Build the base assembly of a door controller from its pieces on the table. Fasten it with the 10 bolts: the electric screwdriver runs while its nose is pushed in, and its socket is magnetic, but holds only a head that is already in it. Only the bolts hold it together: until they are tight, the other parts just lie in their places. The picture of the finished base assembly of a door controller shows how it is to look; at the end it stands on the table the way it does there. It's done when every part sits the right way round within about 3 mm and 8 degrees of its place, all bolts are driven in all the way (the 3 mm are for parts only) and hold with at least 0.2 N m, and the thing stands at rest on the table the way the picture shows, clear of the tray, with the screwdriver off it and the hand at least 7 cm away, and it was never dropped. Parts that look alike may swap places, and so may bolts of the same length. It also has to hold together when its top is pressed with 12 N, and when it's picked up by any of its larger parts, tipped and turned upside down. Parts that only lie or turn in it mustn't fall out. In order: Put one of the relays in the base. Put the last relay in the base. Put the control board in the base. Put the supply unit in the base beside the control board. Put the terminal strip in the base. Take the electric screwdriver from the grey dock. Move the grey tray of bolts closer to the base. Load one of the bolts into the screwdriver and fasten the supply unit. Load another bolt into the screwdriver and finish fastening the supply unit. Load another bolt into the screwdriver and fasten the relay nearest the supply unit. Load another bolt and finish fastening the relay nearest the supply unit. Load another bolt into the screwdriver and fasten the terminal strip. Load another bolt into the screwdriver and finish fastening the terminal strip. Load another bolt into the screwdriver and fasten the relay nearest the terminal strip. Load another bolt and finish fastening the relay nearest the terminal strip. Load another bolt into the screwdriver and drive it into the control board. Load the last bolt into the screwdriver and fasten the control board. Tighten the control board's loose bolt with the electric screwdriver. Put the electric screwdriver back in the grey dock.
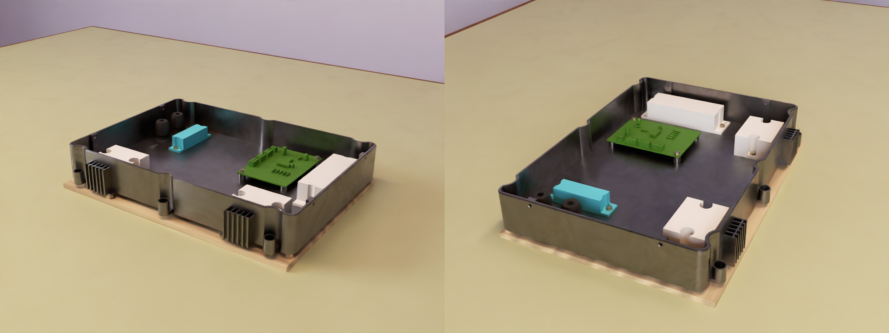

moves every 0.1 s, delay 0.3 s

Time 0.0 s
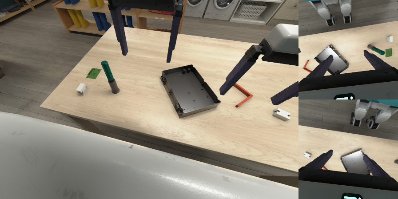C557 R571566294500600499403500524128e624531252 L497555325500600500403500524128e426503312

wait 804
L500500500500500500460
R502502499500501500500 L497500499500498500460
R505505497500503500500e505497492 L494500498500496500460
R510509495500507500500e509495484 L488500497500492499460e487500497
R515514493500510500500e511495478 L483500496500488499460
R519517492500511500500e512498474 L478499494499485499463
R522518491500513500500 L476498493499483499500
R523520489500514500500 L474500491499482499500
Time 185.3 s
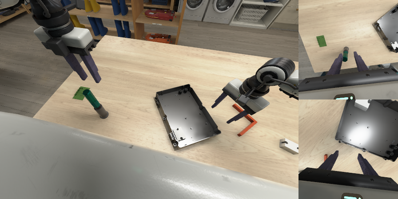C557 R591621304499600500447499585080e629545240 L447578322501600500597499476046e380524289

R549502478499492500500
R548502478500492499500
R547501478500493499500
R548501479500493500500
R548501480500492500500
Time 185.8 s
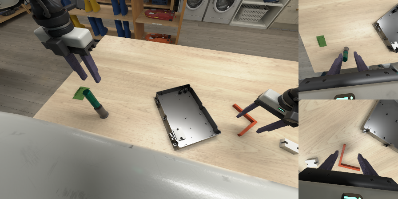C557 R617622292499600500435500576080e634541220 L447578322501600500597499476046e380524289

R548501480500492499500
R549502480499492499500
R548502480499492500500
R543501482500493500500
R538501483500494499500
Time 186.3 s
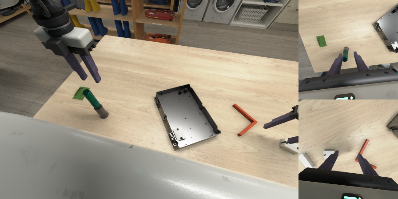C557 R644622281499600500425500566080e635538209 L447578322501600500597499476046e380524289

R527500487500496499500
R516500492500498499500
R507500496500499499500
hold
hold
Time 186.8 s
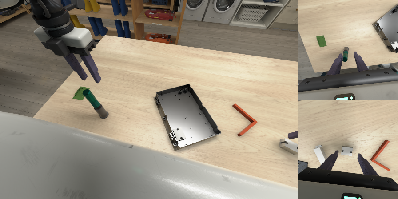C557 R662623273499600500419500559080e634537206 L447578322501600500597499476046e380524289

hold
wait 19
R499504500
R499510501500500500484
R499516501
R499521500
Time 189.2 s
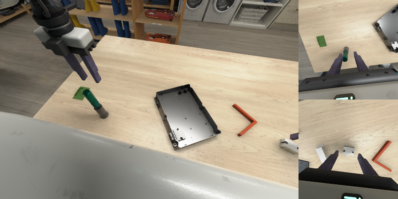C557 R662623273500600500419500558080e634537206 L447578322501600500597499476046e380524289

R499522500
R500520500
R500515500
R500511500
R500508500e500499504
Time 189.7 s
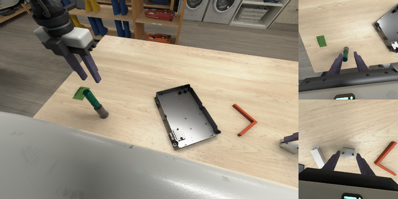C557 R662633273500600499419500558064e634540209 L447578322501600500597499476046e380524289

R500505500
hold
hold
R500500500500500500460
R500500500500500500460
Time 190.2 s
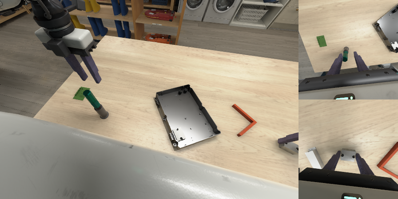C557 R662639273500600500419500558064e634541210 L447579322501600500597499476046e380524289

R500500500500500500460
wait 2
R500500500500500500490
R500500500500500500490
R500500500500500500490
hold
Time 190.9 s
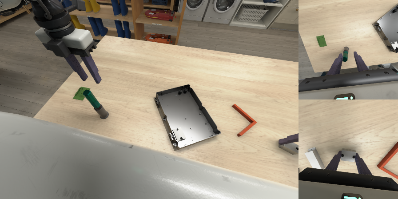C557 R662639273500600500419500558055e634541210 L447579322501600500597499476046e380524289

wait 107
R500498500
R500493500
R500486500
R497476501499501502500
R491469503499502504500
R483467505499503507500
R475468507498505510500
R468472509497507513500
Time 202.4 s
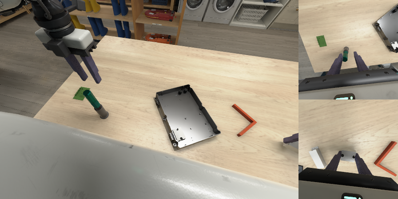C557 R660629273497600499420498559055e634539208 L447579322501600500597499476046e380524289

R464475512497508515500
R464476513497508516500
R464475512497508516500
R464475512496508516500
R465475511496508516500
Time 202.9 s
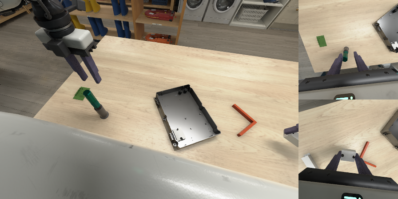C557 R643613279473596497430483570055e635538212 L447579322501600500597499476046e380524289

R465476511495507515500
R465475511494507515500e499499513
R465475511494507516500
R465475511494507516500
R464475512494507516500
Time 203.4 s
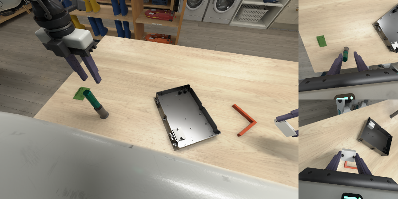C557 R623599285446584495448472581055e634538218 L447579322501600500597499476046e380524289

R464474512494506516500
R465474512493506515500
R465474512492505515500
R465474513492504516500e498502513
R466474513492504516500
